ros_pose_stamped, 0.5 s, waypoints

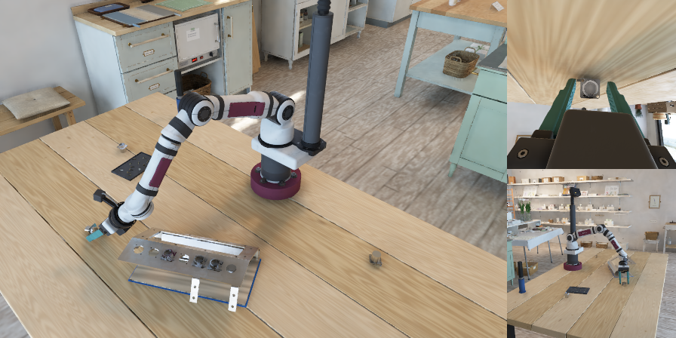R 538 -221 20, 24 -70 -67, 95 32 1, 46. Camera 838 678 850, -59 -55 -59, -68 73 0
pose: {position: {x: 0.5381, y: -0.2206, z: 0.0204}, orientation: {x: 0.532, y: 0.742, z: -0.235, w: 0.333}}
gripper: {position: 0.0459}

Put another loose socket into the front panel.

pose: {position: {x: 0.5382, y: -0.2205, z: 0.0205}, orientation: {x: 0.532, y: 0.742, z: -0.235, w: 0.333}}
gripper: {position: 0.0137}
